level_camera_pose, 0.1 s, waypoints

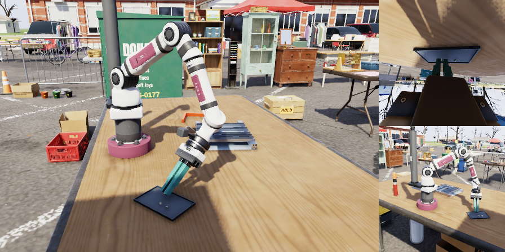R -64 425 699, -56 70 -44, 61 0 -79, 6. Camera 455, 0 32 95, 100 0 0
R484606425444570456561500421006

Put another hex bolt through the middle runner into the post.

R484607425436554446564499423000
